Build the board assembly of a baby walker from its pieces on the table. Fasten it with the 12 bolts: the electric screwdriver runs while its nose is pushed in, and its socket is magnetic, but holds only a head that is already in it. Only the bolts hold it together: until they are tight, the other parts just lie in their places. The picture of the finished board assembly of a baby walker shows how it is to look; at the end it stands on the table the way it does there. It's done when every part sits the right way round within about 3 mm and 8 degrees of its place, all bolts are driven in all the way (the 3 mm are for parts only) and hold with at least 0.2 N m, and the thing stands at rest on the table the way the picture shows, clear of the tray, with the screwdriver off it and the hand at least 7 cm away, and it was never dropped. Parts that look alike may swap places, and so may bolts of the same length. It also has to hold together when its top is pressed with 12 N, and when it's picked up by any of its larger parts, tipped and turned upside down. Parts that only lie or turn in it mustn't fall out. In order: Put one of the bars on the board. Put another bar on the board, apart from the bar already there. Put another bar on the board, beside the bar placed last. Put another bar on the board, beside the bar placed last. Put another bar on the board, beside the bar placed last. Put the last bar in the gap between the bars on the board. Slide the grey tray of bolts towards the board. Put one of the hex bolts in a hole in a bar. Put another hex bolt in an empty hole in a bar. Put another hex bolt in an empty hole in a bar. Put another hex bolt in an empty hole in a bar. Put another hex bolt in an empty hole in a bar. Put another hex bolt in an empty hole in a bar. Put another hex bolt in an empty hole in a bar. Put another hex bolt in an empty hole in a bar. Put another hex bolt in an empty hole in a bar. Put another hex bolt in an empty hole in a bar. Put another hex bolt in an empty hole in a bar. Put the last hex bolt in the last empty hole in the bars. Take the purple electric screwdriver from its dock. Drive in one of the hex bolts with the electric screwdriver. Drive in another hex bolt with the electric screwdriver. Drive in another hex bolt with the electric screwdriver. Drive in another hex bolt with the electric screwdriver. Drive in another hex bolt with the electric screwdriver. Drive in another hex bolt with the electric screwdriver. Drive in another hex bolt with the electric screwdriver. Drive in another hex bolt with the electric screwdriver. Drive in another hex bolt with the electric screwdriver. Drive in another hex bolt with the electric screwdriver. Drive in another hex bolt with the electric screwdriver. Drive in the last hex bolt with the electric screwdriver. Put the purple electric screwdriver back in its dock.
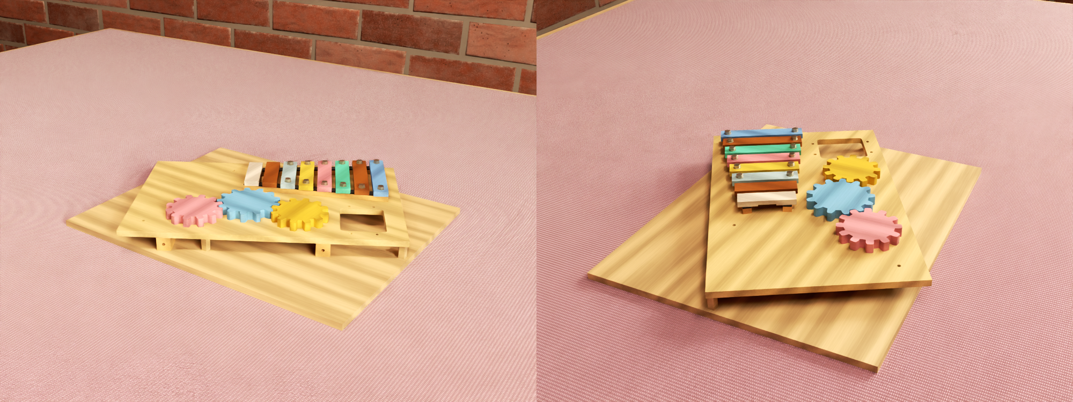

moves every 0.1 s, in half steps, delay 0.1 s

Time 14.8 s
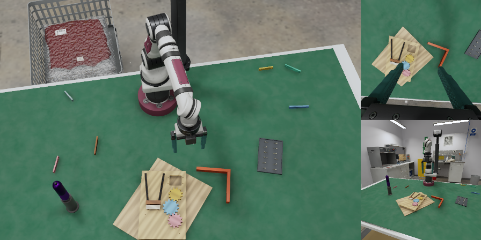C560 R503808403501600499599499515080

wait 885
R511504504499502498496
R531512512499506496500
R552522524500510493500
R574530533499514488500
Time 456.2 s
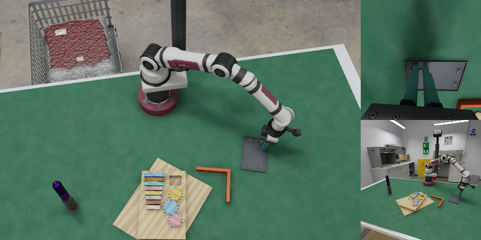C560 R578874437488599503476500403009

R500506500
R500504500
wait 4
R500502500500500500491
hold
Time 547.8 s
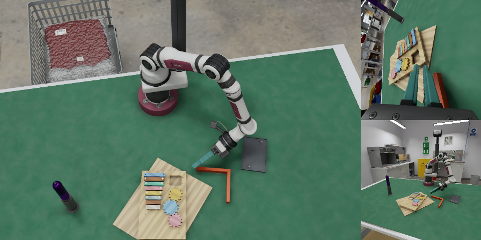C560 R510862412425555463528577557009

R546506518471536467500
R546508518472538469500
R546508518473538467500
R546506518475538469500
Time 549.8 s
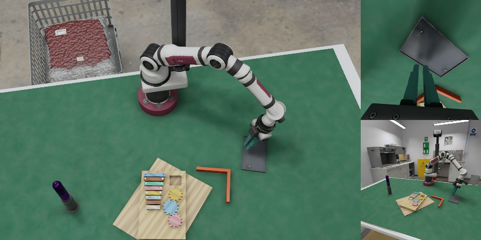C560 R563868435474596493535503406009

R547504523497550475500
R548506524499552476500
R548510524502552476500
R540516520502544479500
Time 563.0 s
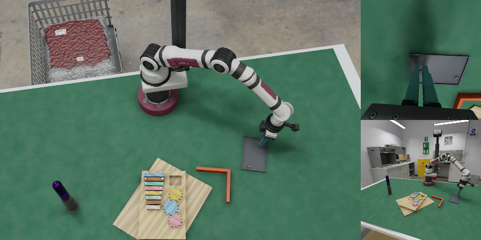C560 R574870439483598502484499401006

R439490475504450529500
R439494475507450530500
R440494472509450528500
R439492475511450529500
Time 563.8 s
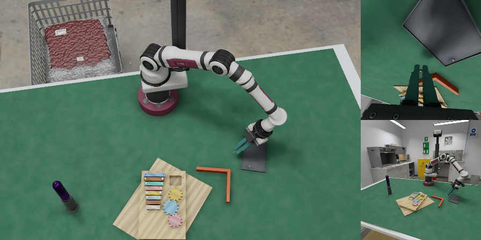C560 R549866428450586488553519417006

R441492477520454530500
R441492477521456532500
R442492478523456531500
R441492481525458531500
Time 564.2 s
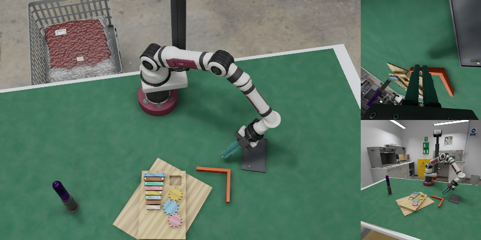C560 R536865423438576481570543443006

R443492483525460531500
R443492483527460533500
R444492482528460531500
R444492482528462531500
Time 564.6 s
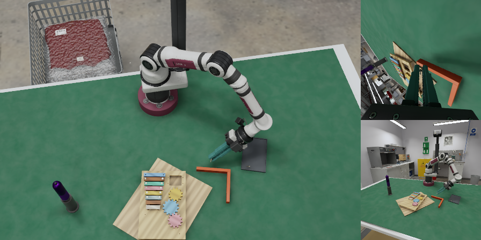C560 R523864419429565473571567476006

R443492483529462533500
R444492484531464535500
R444492484532466533500
R444492484534466532500
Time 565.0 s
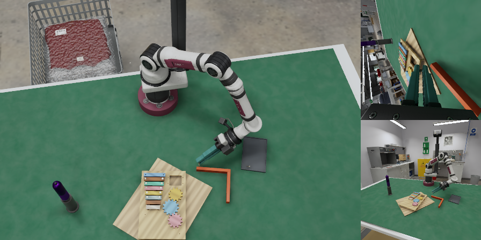C560 R511862416424555466555583512006

R445492486534468532500
R446492488532468533500
R446492488535468534500
R446492488535470534500
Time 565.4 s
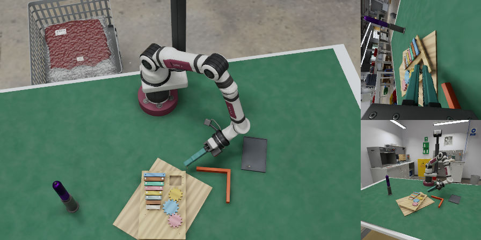C560 R499860412421546459528586543006

R444494489535472534500
R446494490538472534500
R447492489538472534500
R447492489538474534500
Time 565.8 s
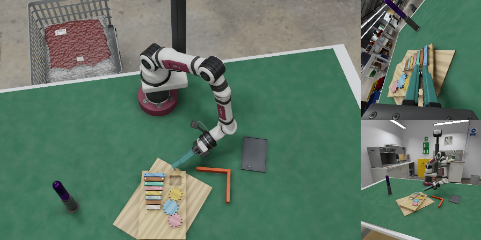C560 R487859410420538453495573568006

R447494489538474534500
R446494490538474534500
R447494492538476534500
R447494492539476533500
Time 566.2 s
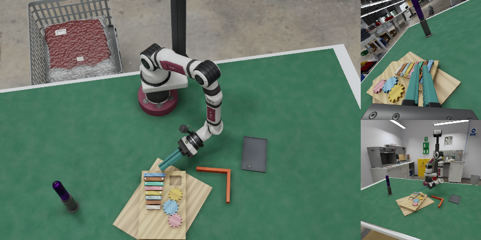C560 R475857407421533447465546581006

R448500494539476533500
R451510494538478532500
R462518496529484526500
R482524499514492512500
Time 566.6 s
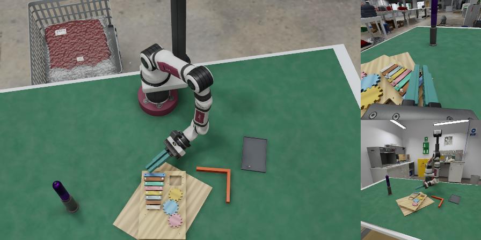C560 R464857405423530443443511582006

R496522501
hold
R500502500502500499500
hold
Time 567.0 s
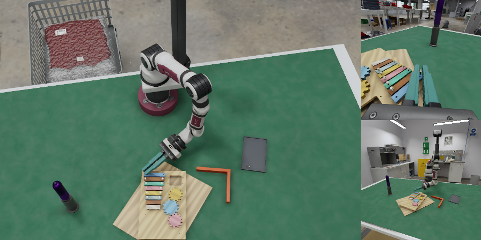C560 R461861405424529442440503580006

hold
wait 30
R500502500
R500506500503500500500
R502508499506500501500
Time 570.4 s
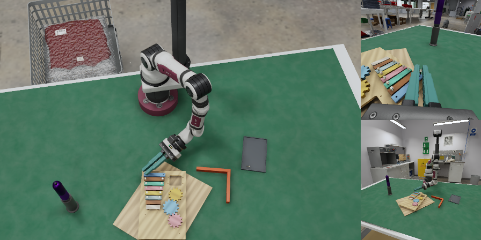C560 R461861405424530442440502580006

hold
hold
R500500500
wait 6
R500500500497498500500
hold
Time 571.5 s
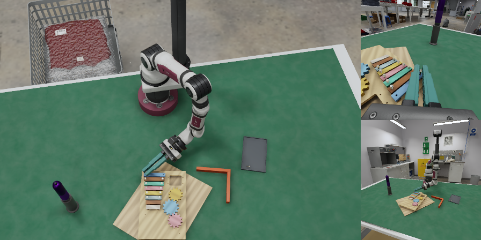C560 R461862405424531443440500580006

R500504500
R500508500
R500508500
R500508500
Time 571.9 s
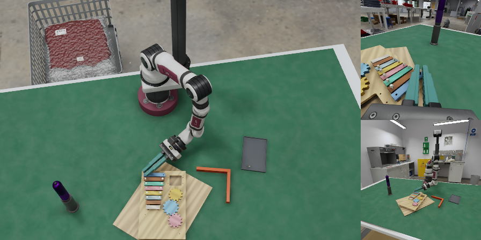C560 R461863405424530442440501580006

R500508500
R500506500
hold
hold
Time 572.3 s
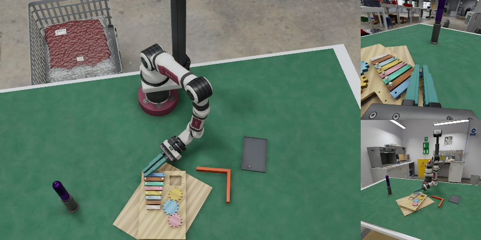C560 R461864405424530442440501580006

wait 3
R500502500500500500514
R500502500500500500507
hold
hold
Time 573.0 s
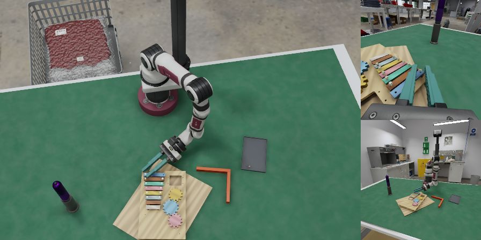C560 R461864405424530442440501580013

hold
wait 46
R500496500
R501482502499500498500
R504468505492504493497
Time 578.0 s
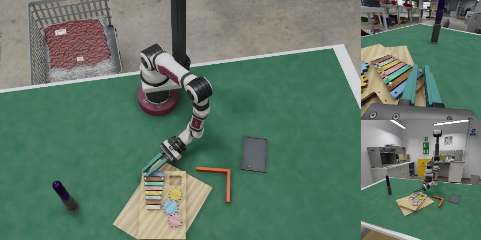C560 R461864405424530442440501580013

R508462511480514483506
R513464518468524474500
R515472521465528469500
R517480523465528469500
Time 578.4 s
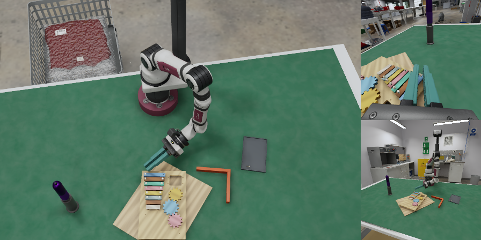C560 R464856408422533446451524584009

R517486523463530470500
R517490523463532470500
R517492520465532469500
R519496519465532469500
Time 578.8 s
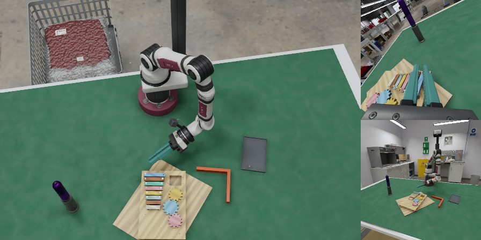C560 R468853413419537454480556581009

R519498519465532469500
R519502519466532471500
R523504518467534469500
R526506518467534469500
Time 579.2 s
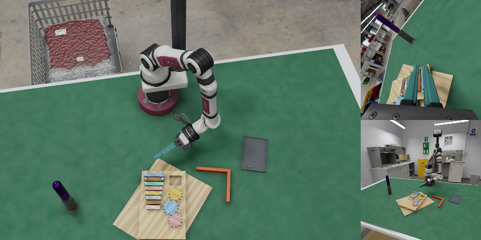C560 R472853417419545462513576563009

R527508517469534471500
R529510516469536471500
R531510515469538471500
R534512512469538471500
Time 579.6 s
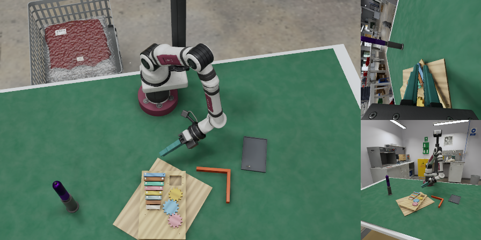C560 R479855421421554472544582536009

R537514513470538473500
R538514512471540471500
R542514509471540471500
R545516507473540473500
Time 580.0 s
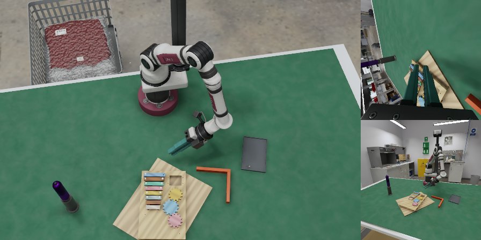C560 R487858424427565481566575500009

R548516507473540473500
R550514508474542472500
R554514505475544473500
R558516504478544474500
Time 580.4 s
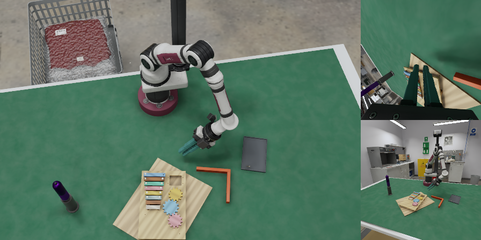C560 R498861425436575488574557463009

R561516502478544474500
R563514501478546474500
R566514499480546473500
R569514496480546473500
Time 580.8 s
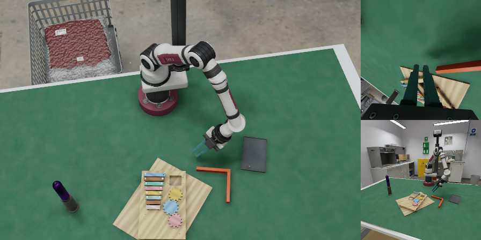C560 R512864425447585495564535431009

R574514493483546473500
R576512491485546473500
R579510489485548473500
R582508487485548473500
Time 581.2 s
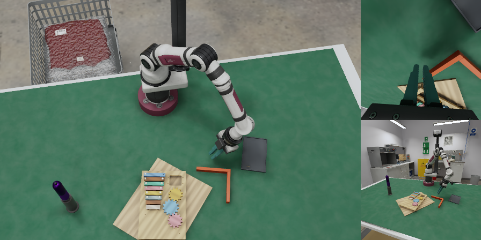C560 R528867424463593499539514409009

R584508486487548472500
R587508483489548471500
R592508480491548472500
R591508478494546472500
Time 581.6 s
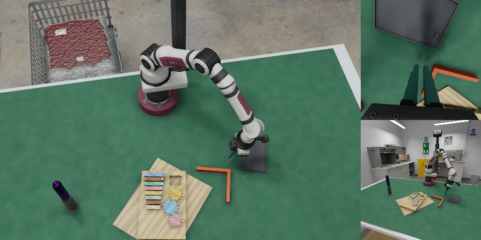C560 R547868420482598501505501400009

R583510478495542474500
R569514482496532478500
R541520488497518485500
R515524494
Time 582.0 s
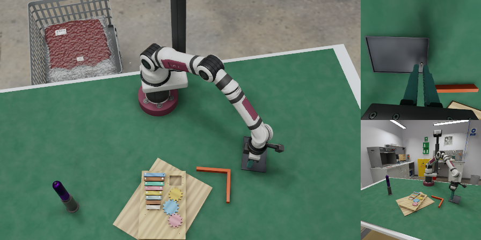C560 R563870416498600501477500403009

hold
R502504499499500498500
hold
hold
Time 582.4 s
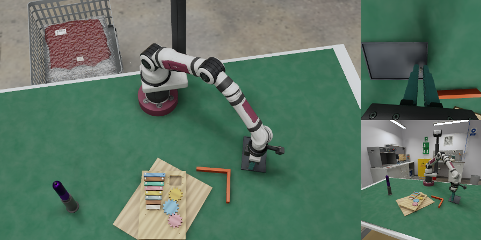C560 R565873416500600500475500403009

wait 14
R499500498
R499502498
R499506498
R500506500
R500506500
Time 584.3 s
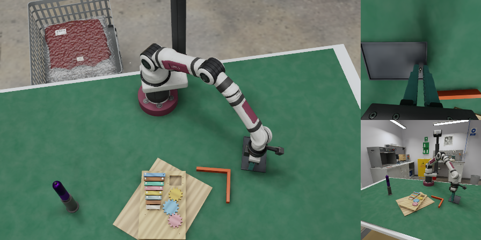C560 R564874415500600500475500403009

R500506500
R500504500
R500502500500500500497
hold
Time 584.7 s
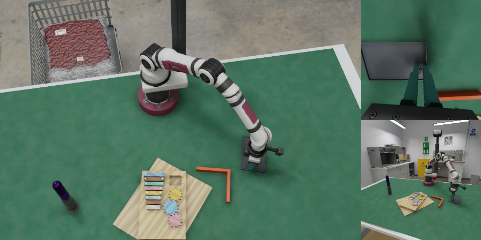C560 R564874415500600500475500403009

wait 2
R500502503
R502502506
R504502509
R503504510
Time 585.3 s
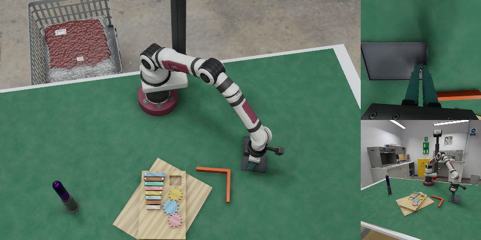C560 R564874416500600500475500403006

R502504509
R502504506
R501504504500500500514
R500504503500500500504
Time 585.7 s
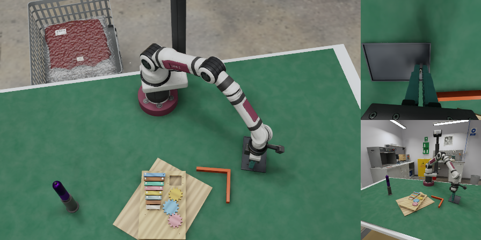C560 R565874417500600500475500403006

R500504500502500506500
R502504499506500518500
R501502502507500522500
R500500500502500513500
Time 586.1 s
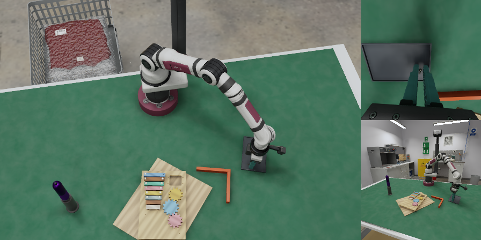C560 R565875417494600502476500403010

hold
R500500500
hold
hold
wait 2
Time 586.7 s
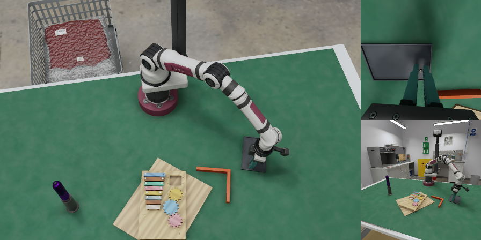C560 R565875418488599503476500403010

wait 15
R499502498
hold
R500504500
hold
hold
hold
hold
hold
R500502500500500500490
hold
hold
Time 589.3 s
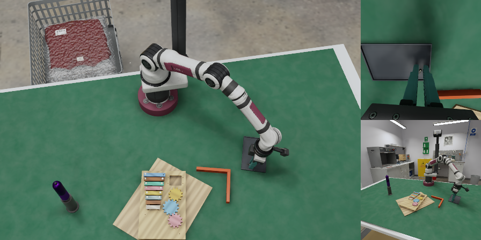C560 R565875417488599503476500403009

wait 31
R500498500
R497484500500496503500
R489470498502488506500
R472464496504470512500
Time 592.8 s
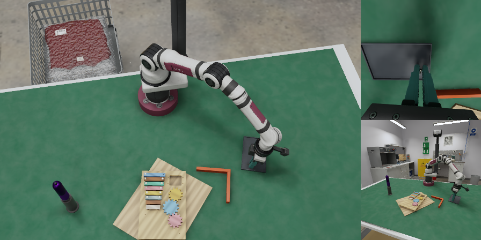C560 R565874417487599502477499403006

R458468494504456519500
R454472494507450522500
R454478494508448524500
R454484492509448523500
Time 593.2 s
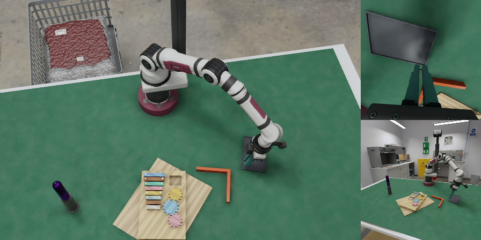C560 R557867416476597500506502400006

R454486492511448524500
R454486494512450523500
R454484494515450524500
R454486494516450525500
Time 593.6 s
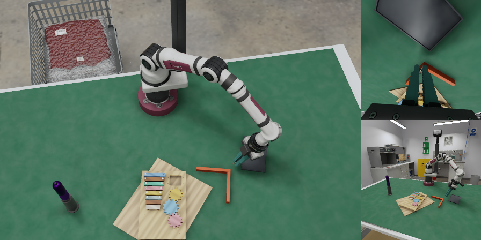C560 R547863415461592495542513410006

R455488493516452525500
R455488493519452526500
R455490493522452526500
R455490493522454526500
